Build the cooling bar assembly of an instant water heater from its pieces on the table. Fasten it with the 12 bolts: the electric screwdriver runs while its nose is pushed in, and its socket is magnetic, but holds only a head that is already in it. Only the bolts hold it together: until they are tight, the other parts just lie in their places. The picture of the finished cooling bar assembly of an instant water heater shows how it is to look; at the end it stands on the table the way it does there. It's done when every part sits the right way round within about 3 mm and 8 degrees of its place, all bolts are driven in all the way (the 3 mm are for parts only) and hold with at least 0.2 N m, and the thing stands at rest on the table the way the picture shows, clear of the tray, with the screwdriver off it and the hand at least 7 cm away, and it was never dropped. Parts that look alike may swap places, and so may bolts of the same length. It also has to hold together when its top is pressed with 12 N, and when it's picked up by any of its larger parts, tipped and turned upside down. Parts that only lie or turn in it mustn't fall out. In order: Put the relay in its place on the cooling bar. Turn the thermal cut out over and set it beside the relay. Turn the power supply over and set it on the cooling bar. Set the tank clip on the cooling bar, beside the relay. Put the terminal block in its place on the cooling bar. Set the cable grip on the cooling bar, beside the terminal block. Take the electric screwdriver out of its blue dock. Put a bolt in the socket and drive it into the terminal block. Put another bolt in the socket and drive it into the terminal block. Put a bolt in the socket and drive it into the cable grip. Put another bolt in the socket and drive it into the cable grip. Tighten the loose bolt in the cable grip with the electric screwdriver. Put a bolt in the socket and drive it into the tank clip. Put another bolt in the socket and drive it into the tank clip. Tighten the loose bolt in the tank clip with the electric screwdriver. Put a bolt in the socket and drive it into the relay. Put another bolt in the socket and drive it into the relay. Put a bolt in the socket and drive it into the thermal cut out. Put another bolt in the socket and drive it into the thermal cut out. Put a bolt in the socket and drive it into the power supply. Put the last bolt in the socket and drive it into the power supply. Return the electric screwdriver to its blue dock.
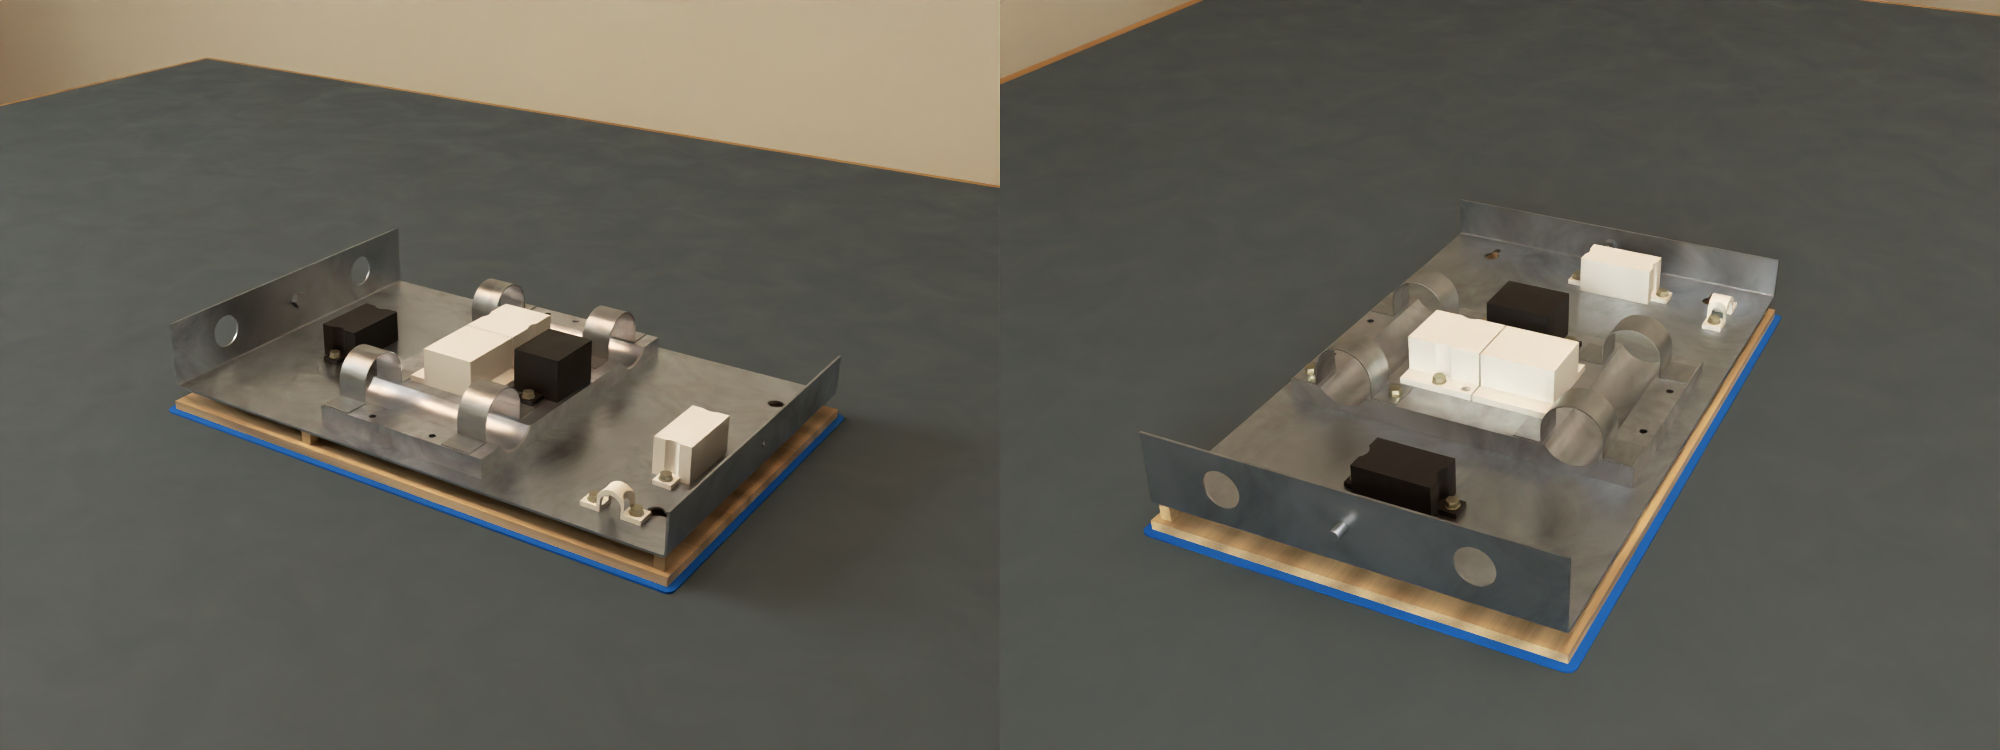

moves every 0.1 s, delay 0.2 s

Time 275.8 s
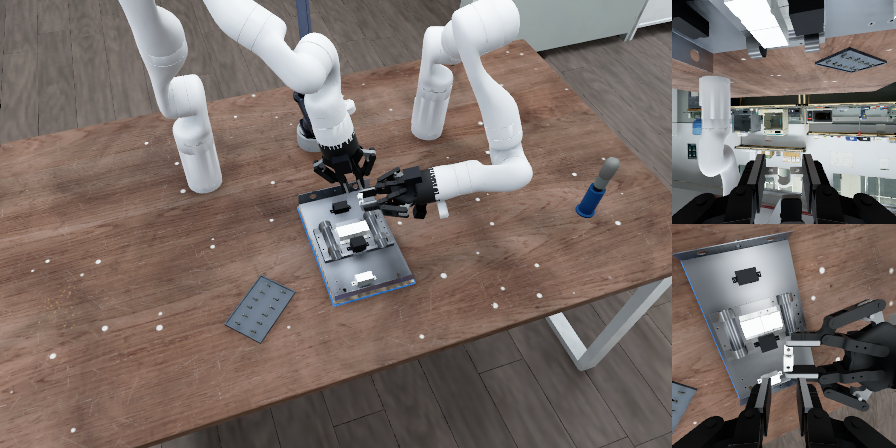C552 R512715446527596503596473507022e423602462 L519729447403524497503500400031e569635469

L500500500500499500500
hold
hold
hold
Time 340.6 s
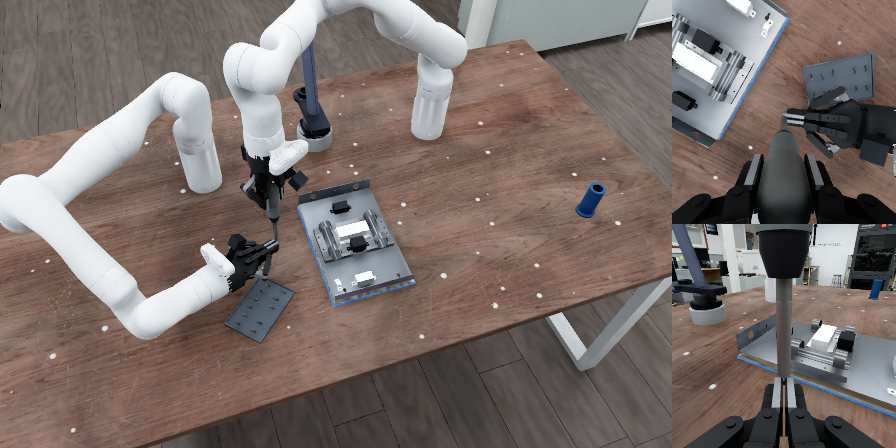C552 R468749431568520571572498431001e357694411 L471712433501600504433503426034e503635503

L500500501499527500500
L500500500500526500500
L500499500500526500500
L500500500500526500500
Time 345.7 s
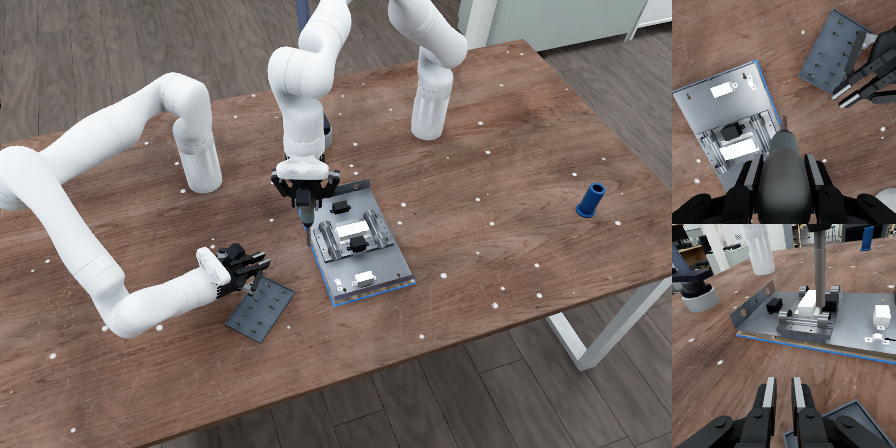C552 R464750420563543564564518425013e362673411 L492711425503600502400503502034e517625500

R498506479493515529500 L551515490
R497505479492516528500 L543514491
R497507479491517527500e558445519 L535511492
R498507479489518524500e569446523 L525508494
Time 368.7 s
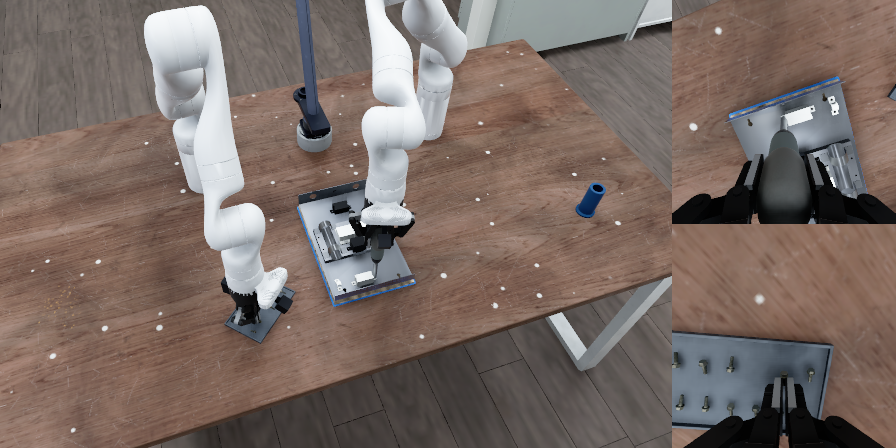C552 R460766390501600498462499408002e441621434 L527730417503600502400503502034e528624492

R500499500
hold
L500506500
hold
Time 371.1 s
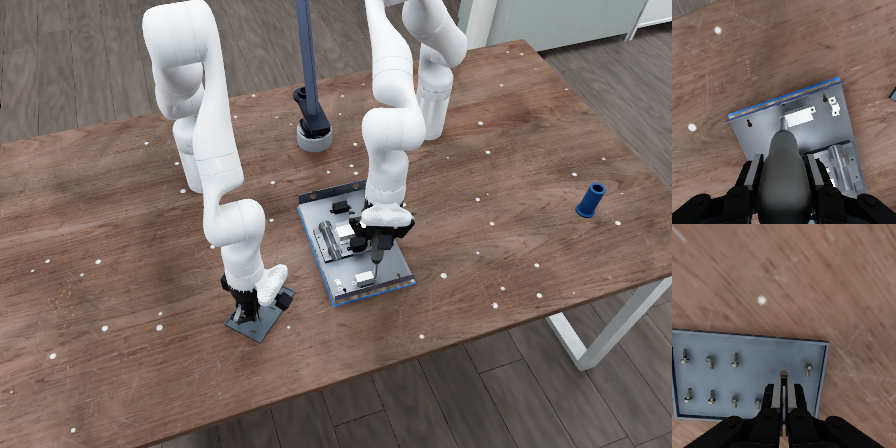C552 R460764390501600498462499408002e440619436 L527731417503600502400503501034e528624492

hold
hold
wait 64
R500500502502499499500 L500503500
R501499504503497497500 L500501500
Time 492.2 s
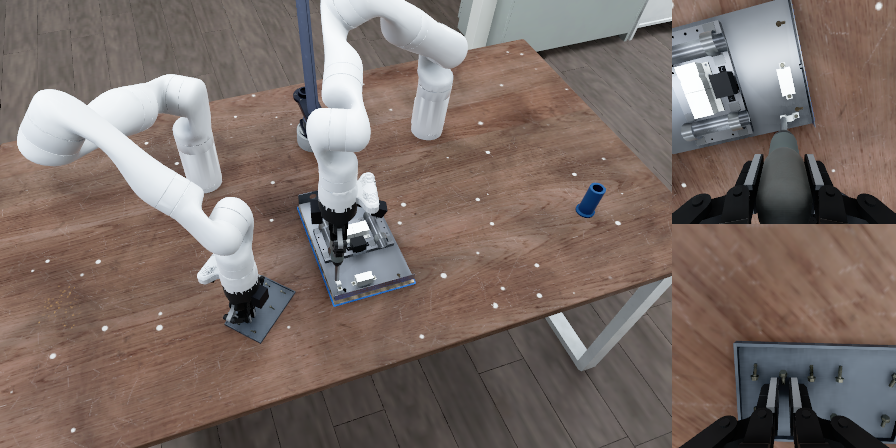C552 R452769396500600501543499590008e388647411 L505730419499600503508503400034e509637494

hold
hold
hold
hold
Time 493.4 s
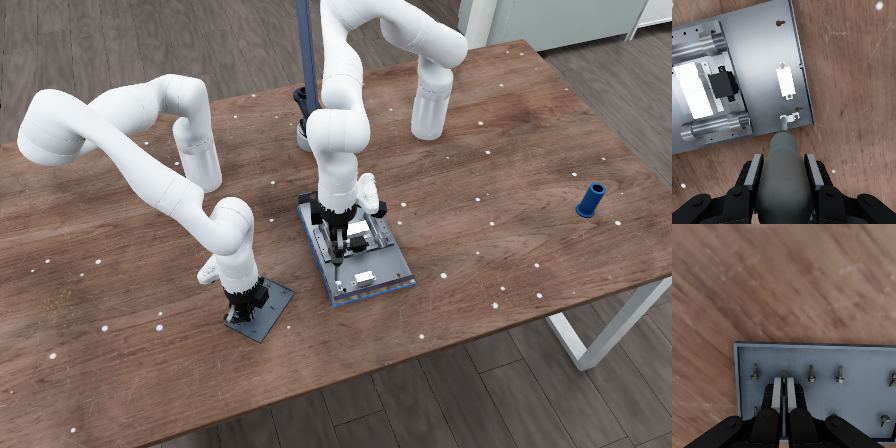C552 R452769396500600501543499590002e388647411 L505730419499600503508503400034e509637493

R500492500
hold
hold
hold
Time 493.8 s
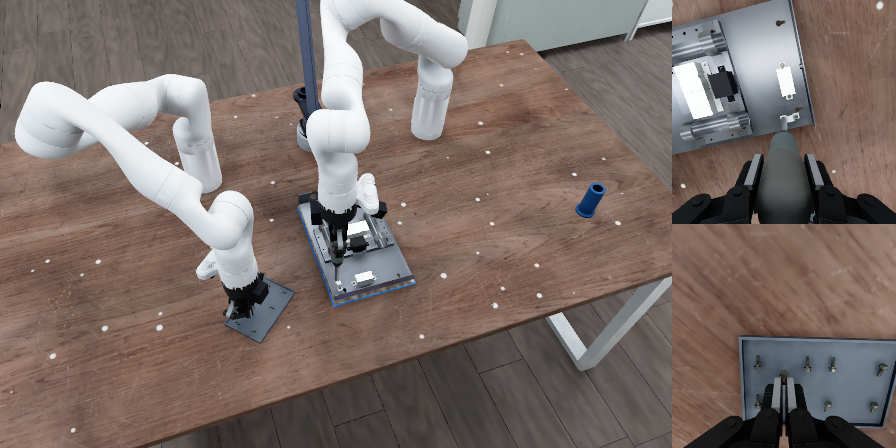C552 R452764396500600501543499590002e388645413 L505730419499600503508503400034e509637493

hold
hold
L500505501
hold
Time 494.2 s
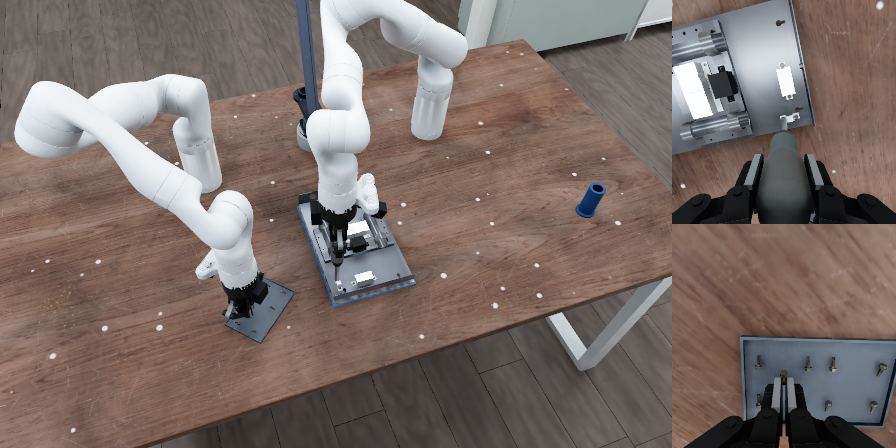C552 R452764396500600501543499590002e388645413 L505731419499600503508503400034e509637493

L500505500
L500505500500500500500
L500506500
hold
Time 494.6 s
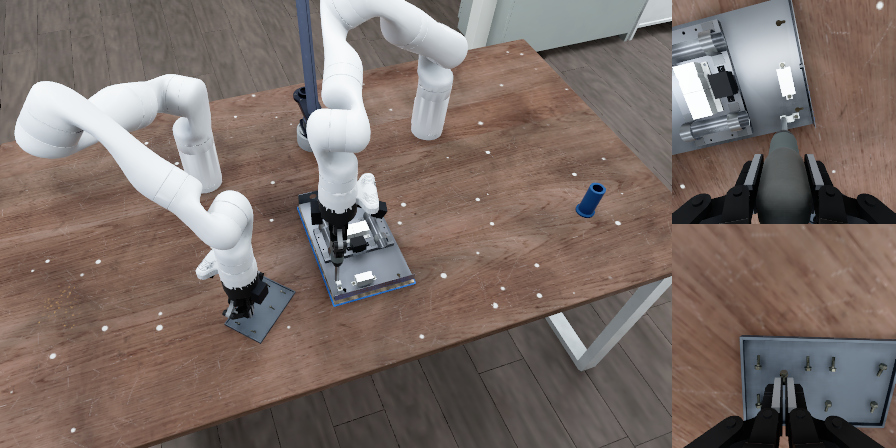C552 R452764396500600501543499590002e388645413 L505731419499600503508503400034e509637494

hold
hold
hold
hold
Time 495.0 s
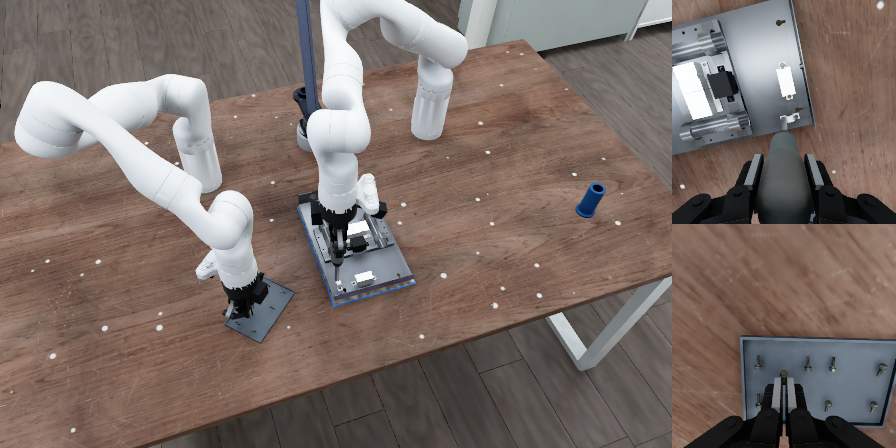C552 R452764396500600501543499590002e388645413 L505731419499600503508503400034e509637494

hold
hold
hold
hold
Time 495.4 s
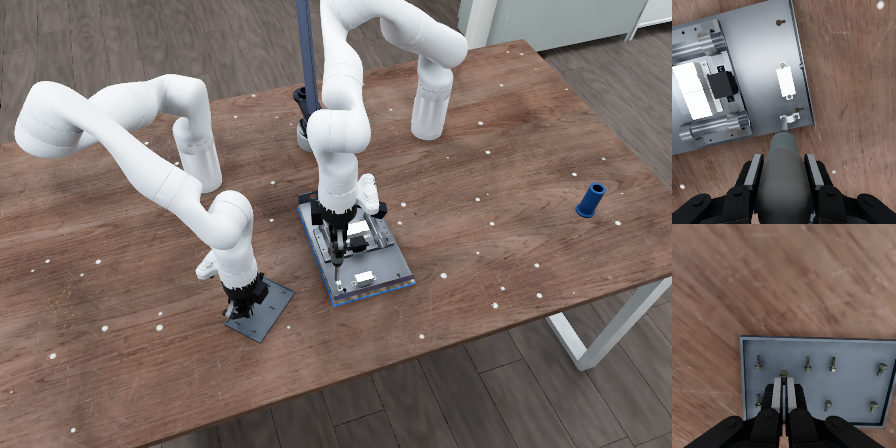C552 R452764396500600501543499590002e388645413 L505731419499600503508503400034e509637494

hold
hold
hold
hold
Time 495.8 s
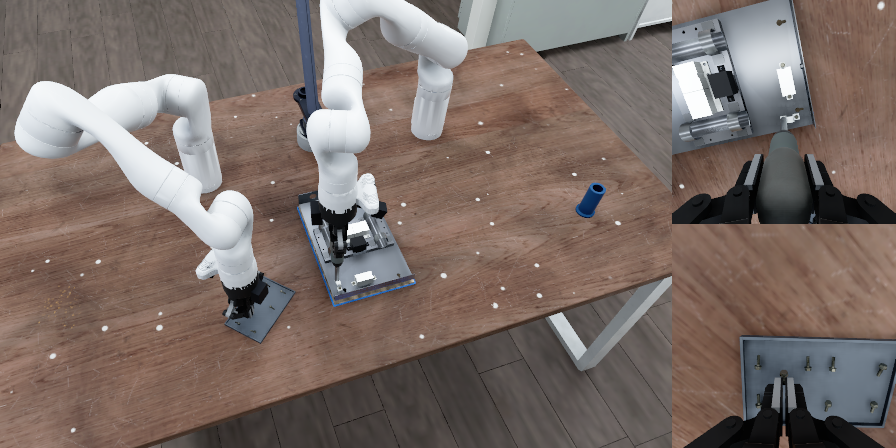C552 R452764396500600501543499590002e388645413 L505731419499600503509503400034e509637494

hold
hold
hold
hold
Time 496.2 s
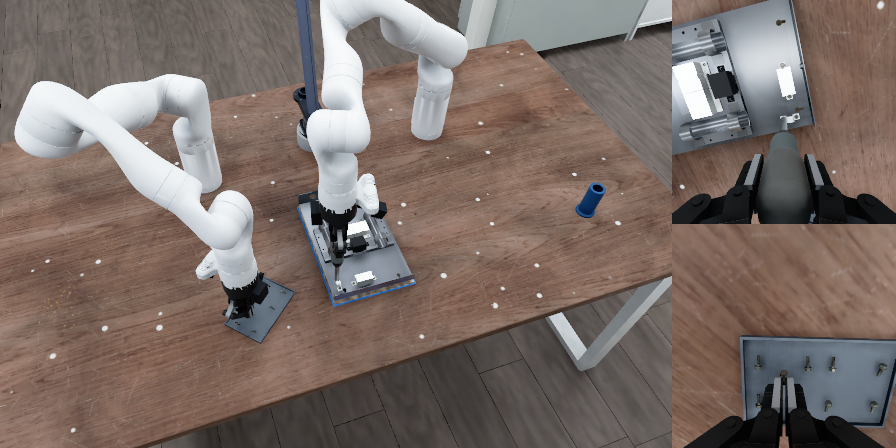C552 R452764396500600501543499590002e388645413 L505731419499600503508503400034e509637494

hold
hold
hold
hold
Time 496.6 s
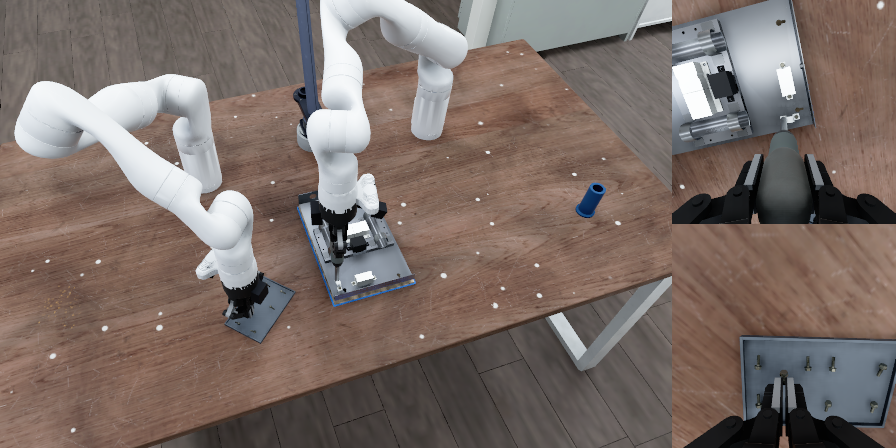C552 R452764396500600501543499590002e388645413 L505731419499600503508503400034e509637494

hold
hold
hold
hold
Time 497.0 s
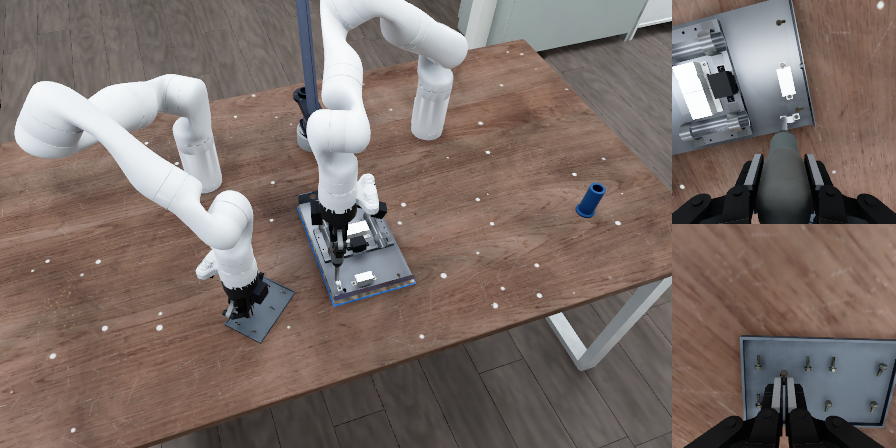C552 R452764396500600501543499590002e388645413 L505731419499600503508503400034e509637494

hold
hold
hold
hold
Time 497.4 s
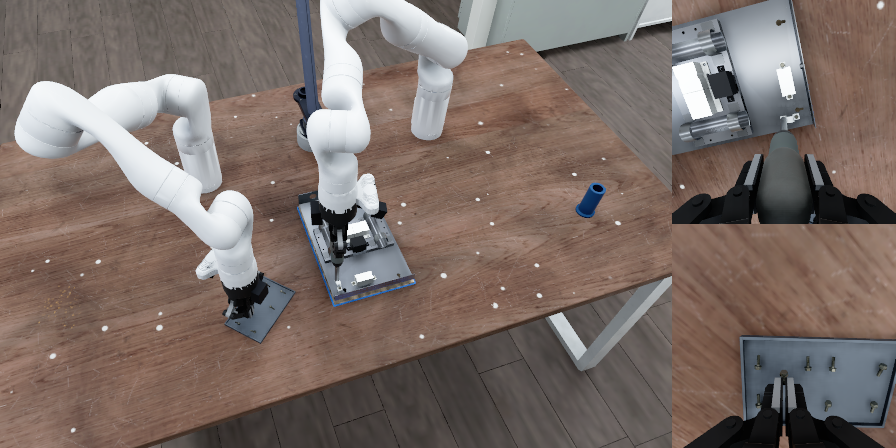C552 R452764396500600501543499590002e388645413 L505731419499600503508503400034e509637494

hold
hold
hold
hold
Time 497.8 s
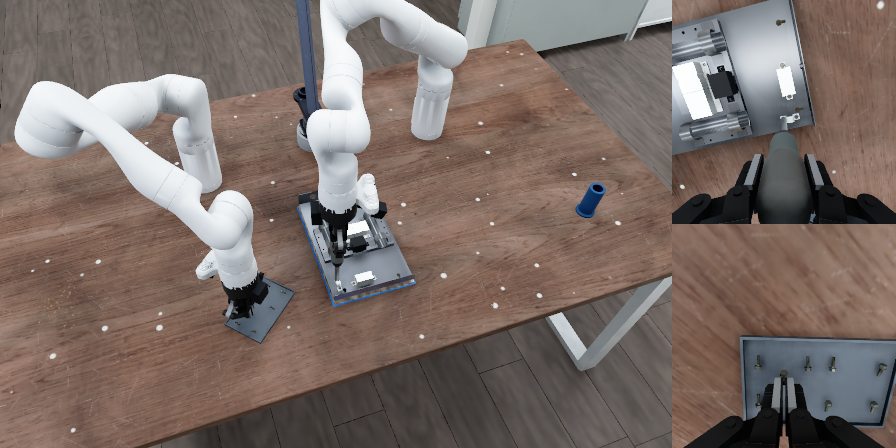C552 R452764396500600501543499590002e388645413 L505731419499600503508503400034e509637494

hold
hold
hold
hold
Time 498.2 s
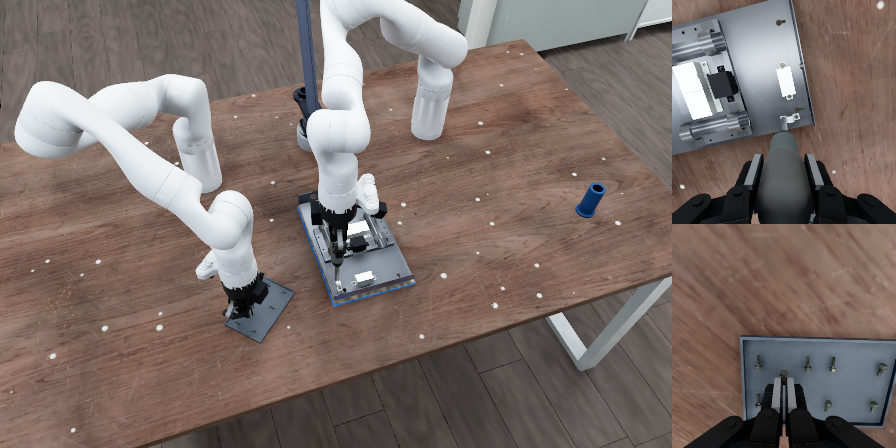C552 R452764396500600501543499590002e388645413 L505731419499600503508503400034e509637494

hold
hold
hold
hold
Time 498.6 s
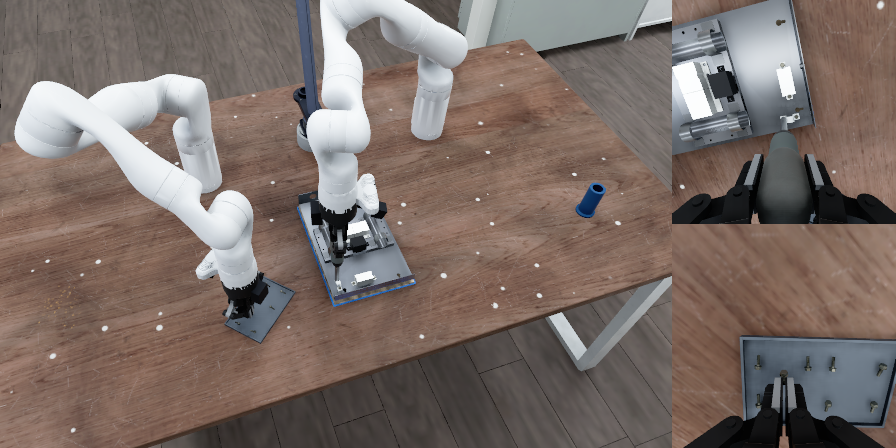C552 R452764396500600501543499590002e388645413 L505731419499600503508503400034e509637494

hold
hold
hold
R500499500 L500504500
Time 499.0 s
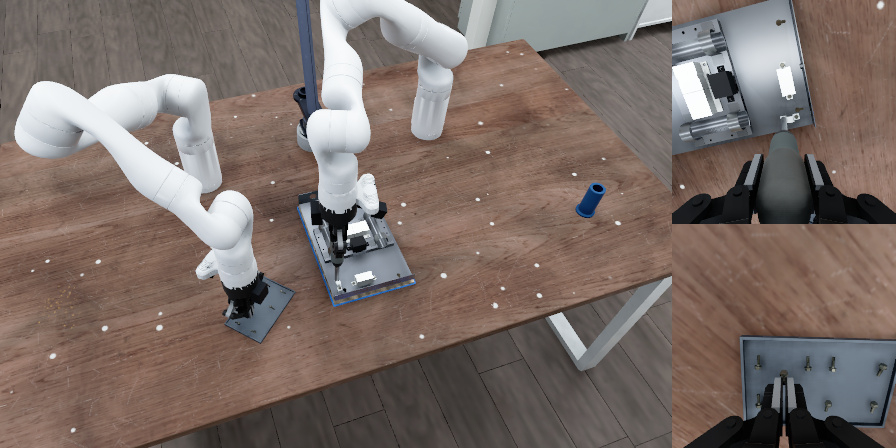C552 R452764396500600501543499590002e388645413 L505731419499600503508503400034e509637494

R501498502502503499500 L500502500
R502497504504507497500 L500498500
R502497508507512495500 L500493499
R503496511511516493500 L500487499
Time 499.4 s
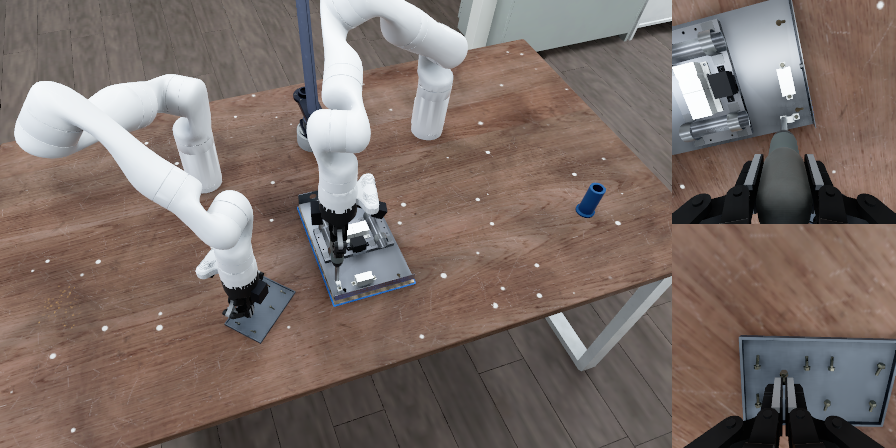C552 R452764396501600503546497589002e387645413 L505731419499600503508503400034e509637494

R504495514514521492500 L500479499
R506495516517524492500 L500476497
R506494518519525492500 L501485495e502502496
R506493517521525493500 L502493493
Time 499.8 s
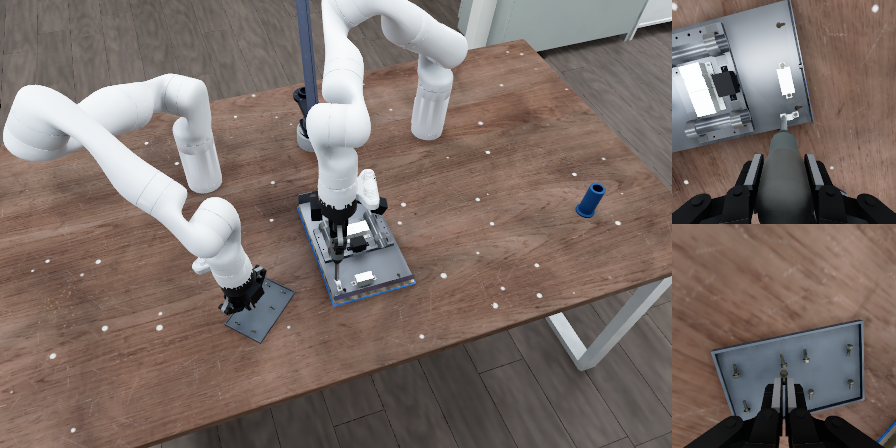C552 R454762401511598515563482575002e381648414 L505726419499600502508503400034e510636494

R506493518522524494500 L503497491
R507494519523523495500 L503501491
R506495519524523497500 L502505493
R506495518525522498500 L501506495
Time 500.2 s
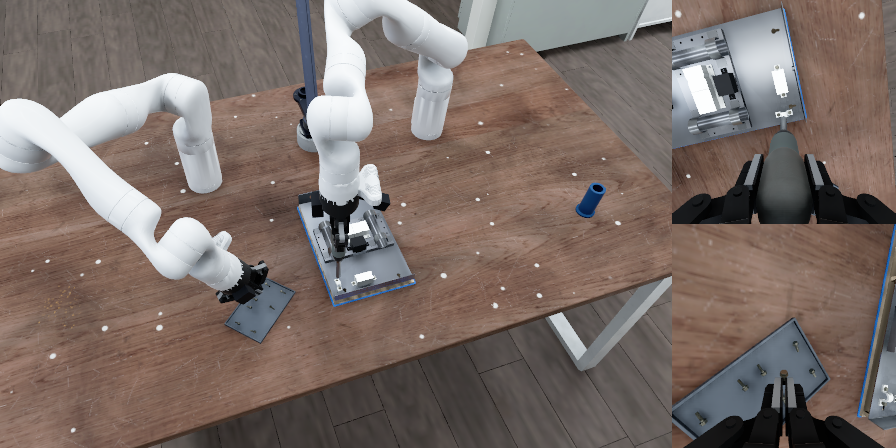C552 R458758409530589534581458540002e371655414 L506722416499600503508503400034e511637492

R506494519526520499500
R505494519527519500500
R505494519528518501500
R505495519529516502500
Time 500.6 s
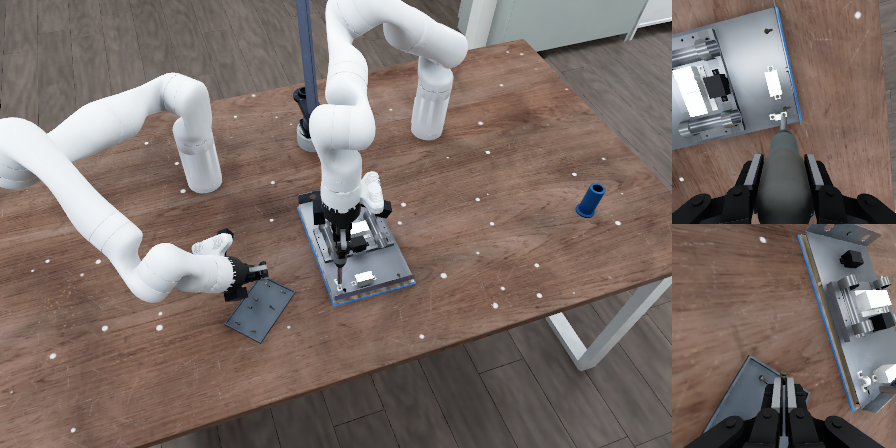C552 R462755417546573551586449495002e364664413 L506724414499600503508503400034e512639489

R506496519530514503500
R506497519530513504500
R505497518529511504500
R504497517527509504500
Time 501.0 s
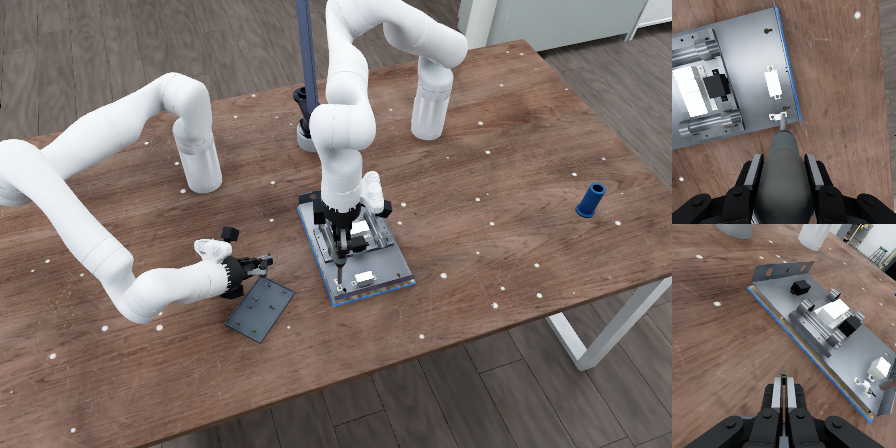C552 R465751424559550564581462455002e361675411 L506724414499600503508503400034e512638490

R504498514523507504500
R503499510518505503500
R502499506512503501500
R501500504507502501500
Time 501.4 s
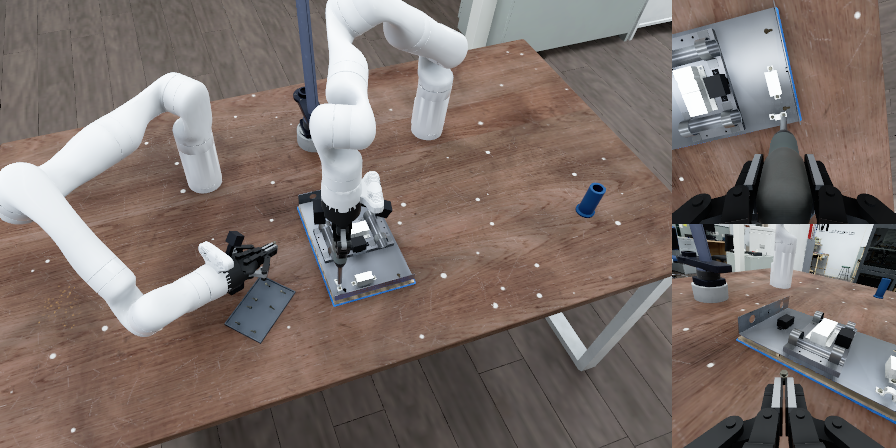C552 R467749430566527570575489434002e359686410 L506724414499600503508503400034e512638490

hold
R500500501501500500500
hold
hold
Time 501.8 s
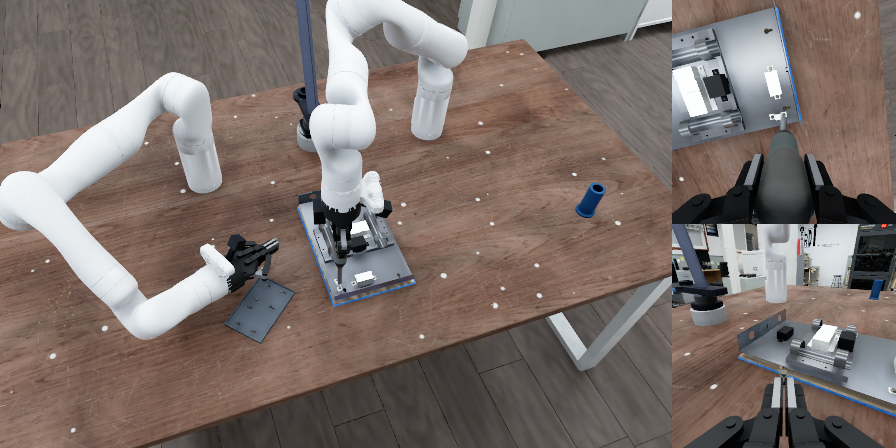C552 R468749431568520571572499431002e359690410 L506724414499600503508503400034e512638490

hold
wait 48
L500501500
L500503500
L500507500
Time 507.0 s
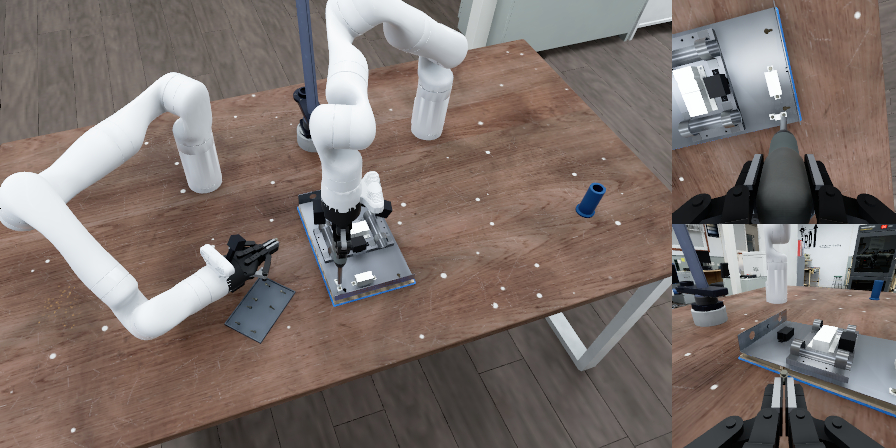C552 R468749432568519571572499431002e359691410 L506724414499600503508503400034e512639490

L500509500
L500509500
L501507500
L501505500
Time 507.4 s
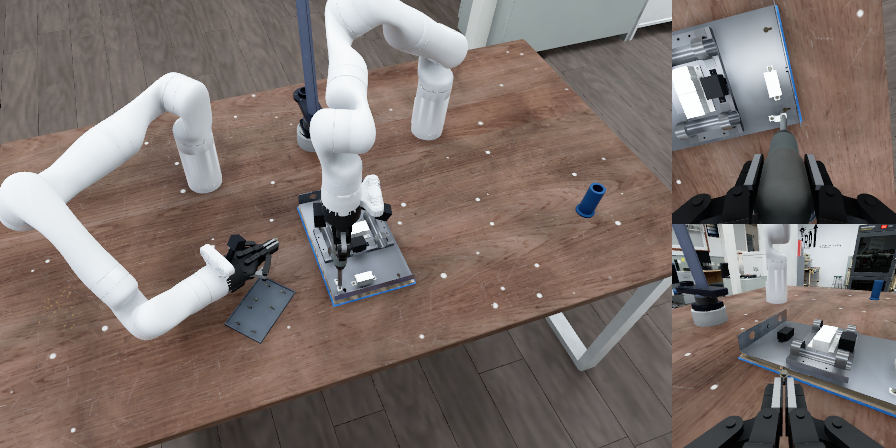C552 R468749432568519571572499431002e359691410 L506727414499600503508503400034e511639489

hold
L500500499
L501500499
L502500500
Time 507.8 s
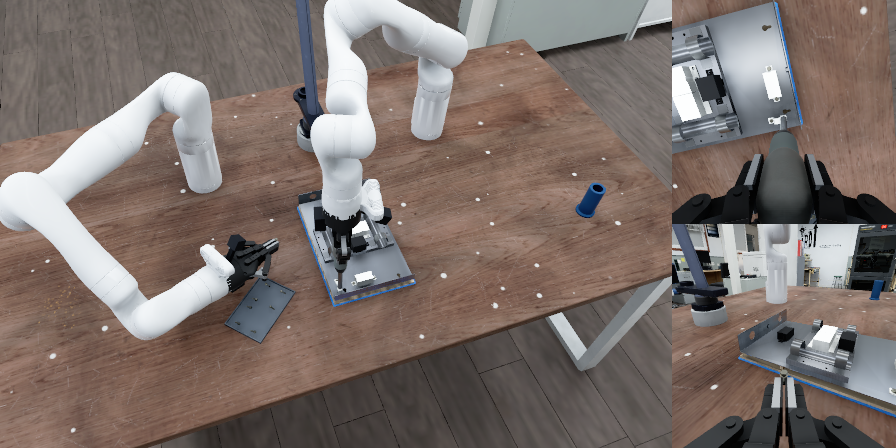C552 R468749432568519571572499431002e359691410 L507729414498600503508503400034e511640489

L502500502
L500499502
hold
L498499500
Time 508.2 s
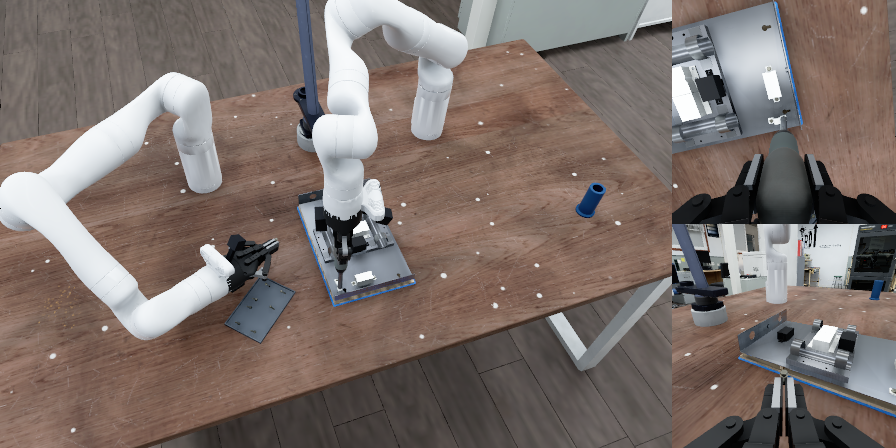C552 R468749432568519571572499431002e359691410 L507729414498600502508503400034e511639489

L498500499
L499500499
L501500499
L501500500
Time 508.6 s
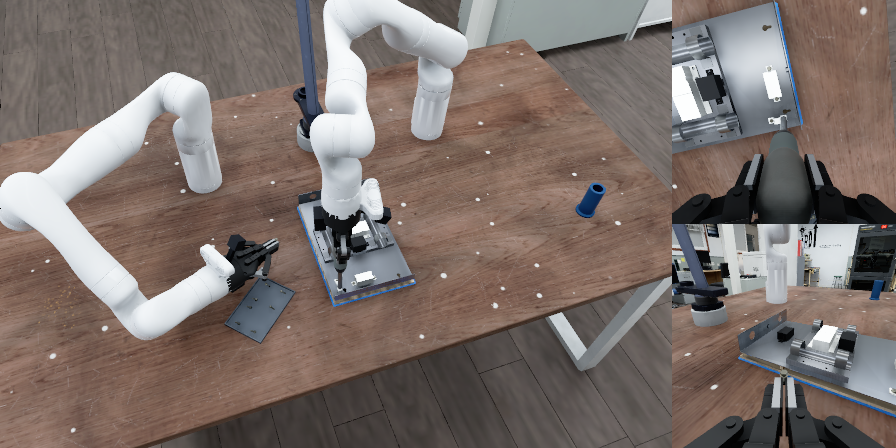C552 R468749432568519571572499431002e359691410 L506729414499600502508502400034e510640490

hold
hold
hold
hold
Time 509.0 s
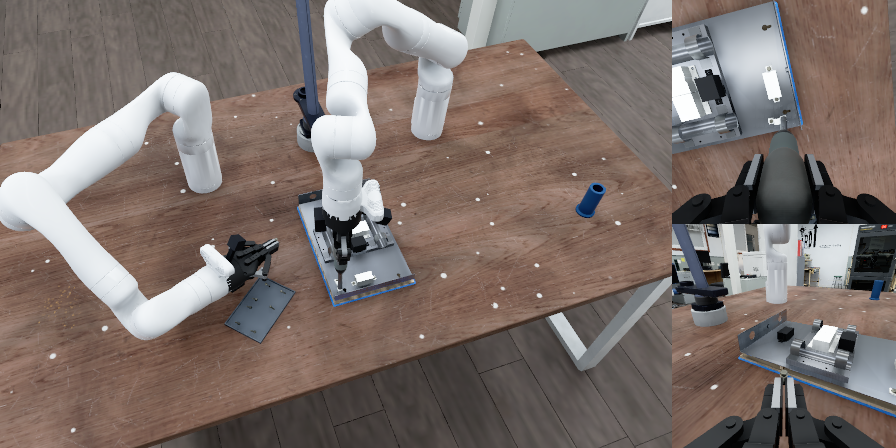C552 R468749432568519571572499431002e359691410 L507730414498600503508503400034e511640489

hold
hold
hold
hold
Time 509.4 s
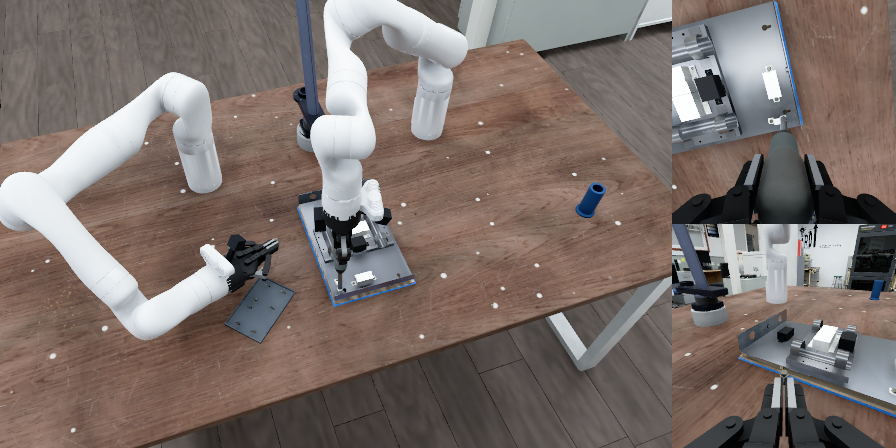C552 R468749432568519571572499431002e359691410 L507730414499600503508503400034e511640489

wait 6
L500499500
L500501500
L500502500
L500504500
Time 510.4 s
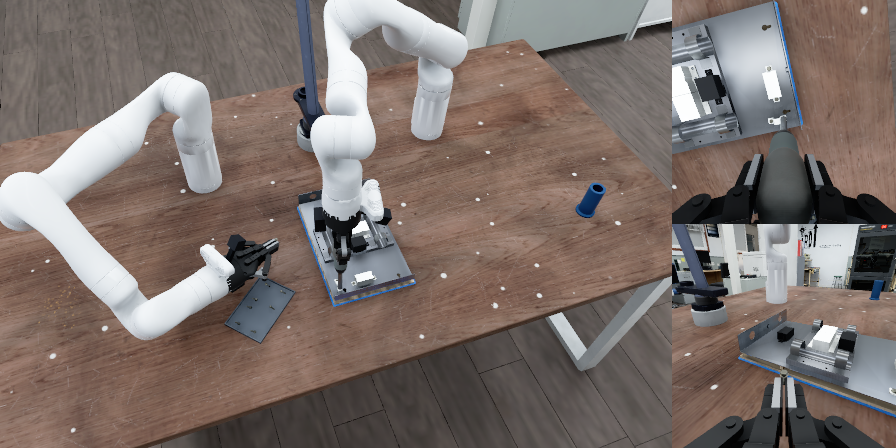C552 R468749432568519571572499431002e359691410 L507730414499600503508503400034e511640489

L500505500
L500507500
hold
hold
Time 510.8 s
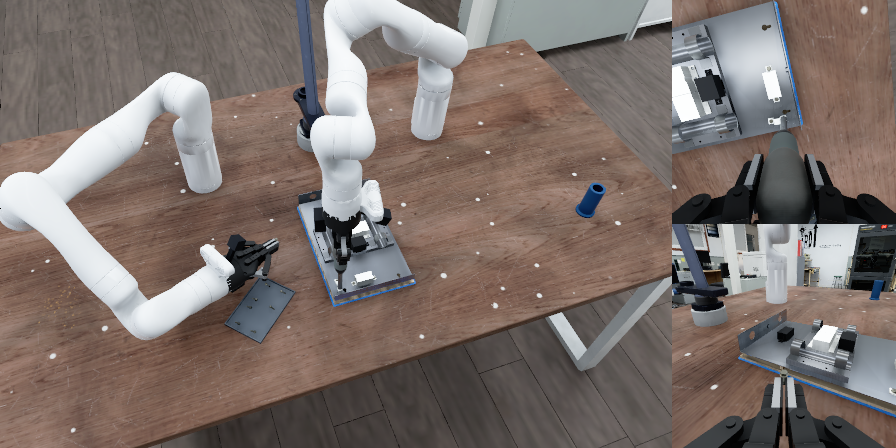C552 R468749432568519571572499431002e359691410 L507730413499600503508503400034e511640489

L500506500
L500507500
hold
hold
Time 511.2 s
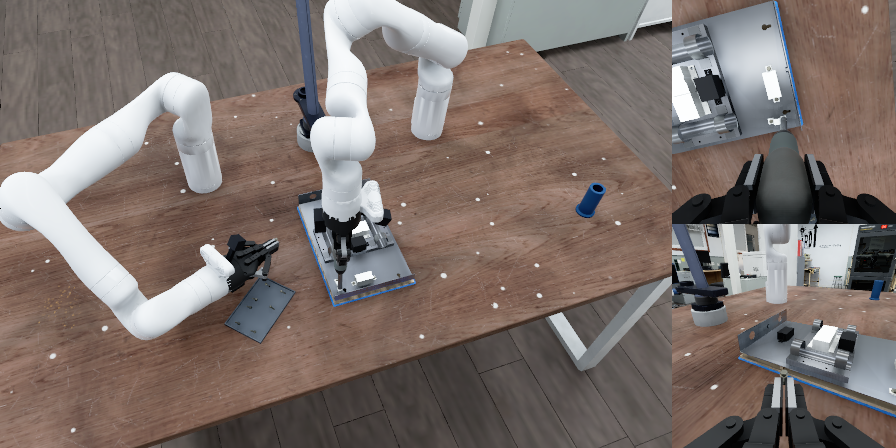C552 R468749432568519571572499431002e359691410 L507730413499600503508503400034e511640489

L500507500
hold
L500508500
hold
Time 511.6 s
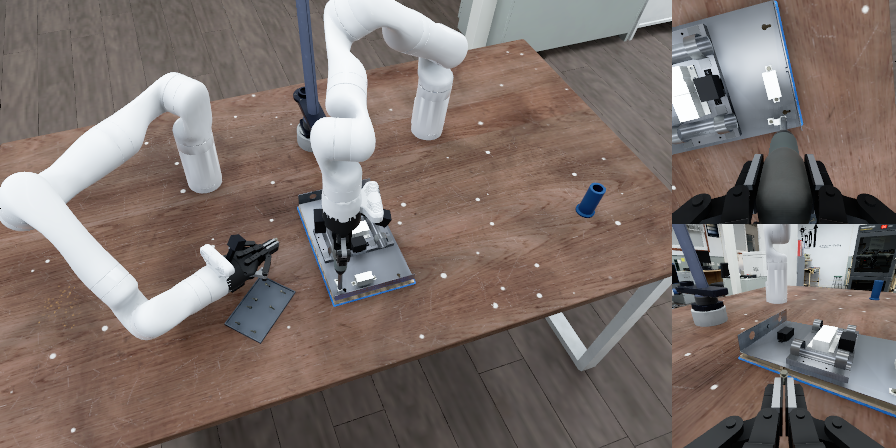C552 R468749432568519571572499431002e359691410 L506730413499600503508503400034e511640489

hold
L500508501
hold
hold
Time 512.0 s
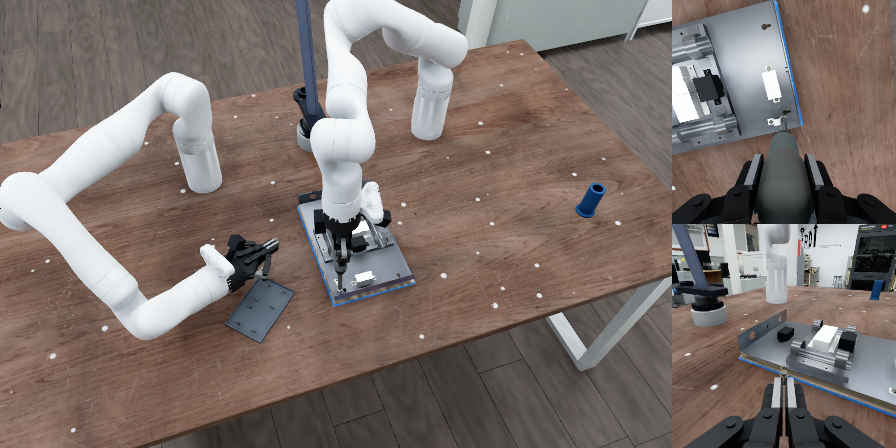C552 R468749432568519571572499431002e359691410 L507731413499600503508503400034e511641489

L500507500
hold
hold
hold
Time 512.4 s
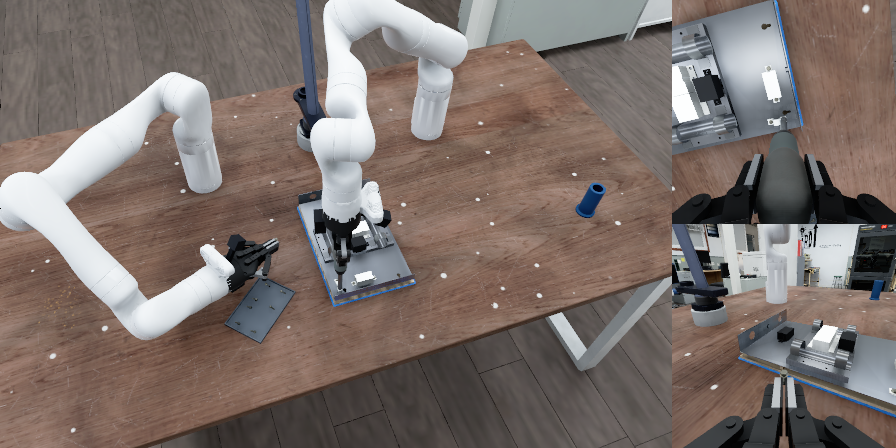C552 R468749432568519571572499431002e359691410 L506731413499600503508503400034e510640489

hold
hold
hold
hold
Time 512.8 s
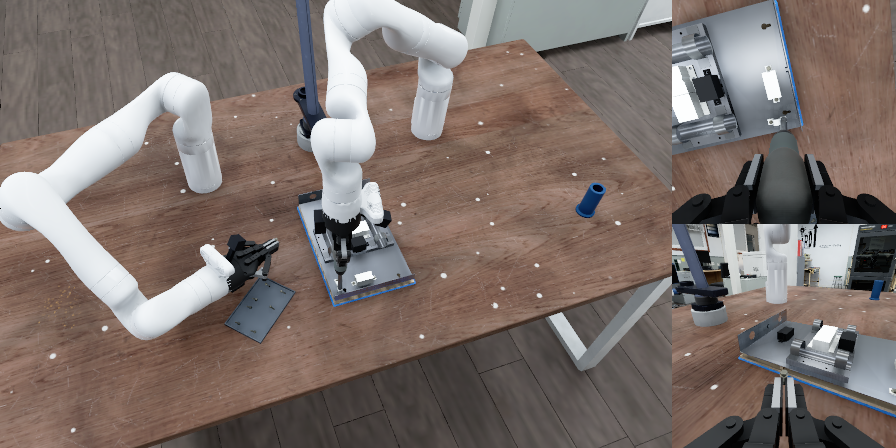C552 R468749432568519571572499431002e359691410 L507731413498600503508503400034e511641489

hold
hold
hold
hold
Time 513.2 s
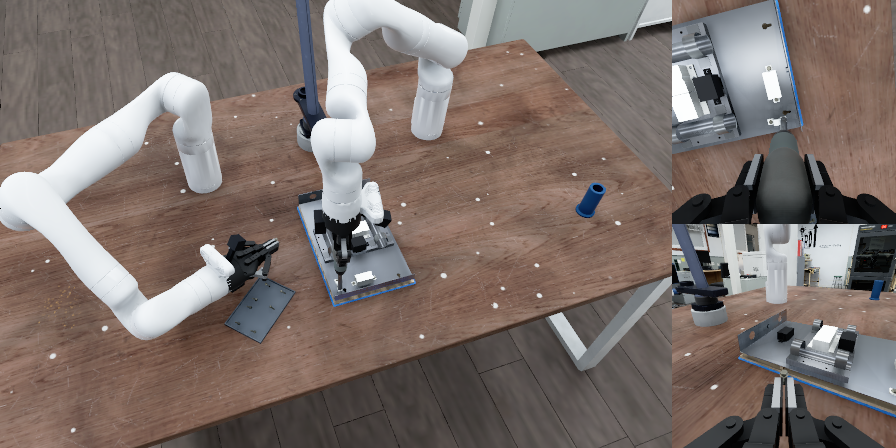C552 R468749432568519571572499431002e359691410 L507731413498600503510503401034e511641489

hold
hold
hold
hold
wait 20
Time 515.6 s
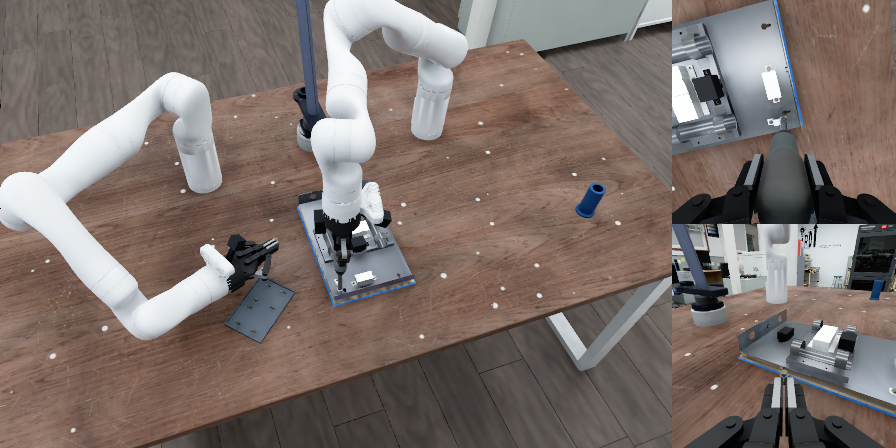C552 R468749432568519571572499431002e359691410 L507731413498600503508503400034e511640489

hold
hold
hold
hold
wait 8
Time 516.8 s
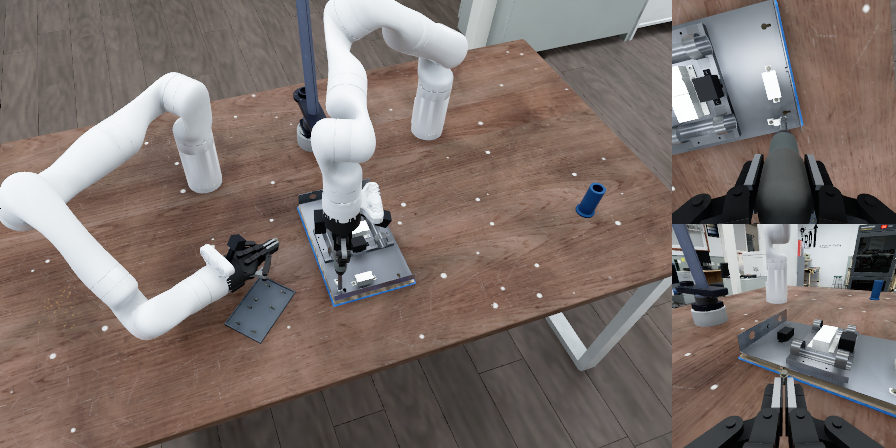C552 R468749432568519571572499431002e359691410 L507731413498600503508503400034e511640489

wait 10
L500505500
L500503500
L500498500
L501493500
L500486501
L500476501
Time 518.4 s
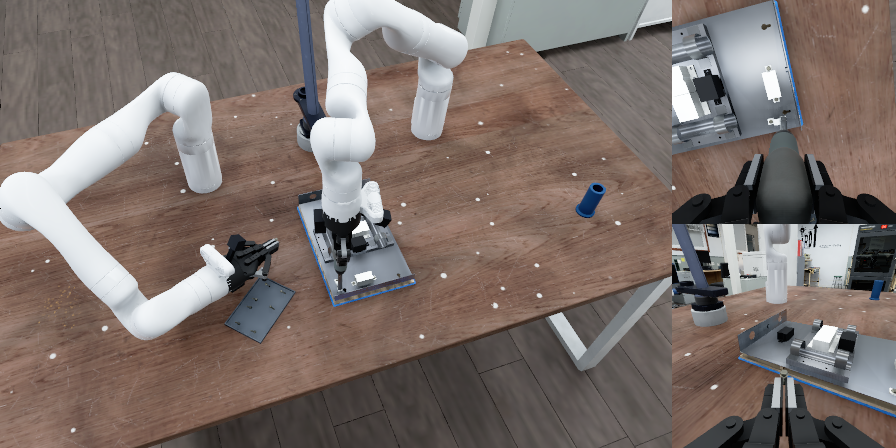C552 R468749432568519571572499431002e359691410 L506730413499600503508503400034e511640489

L495473502
L490476505
L481478509
L473478513
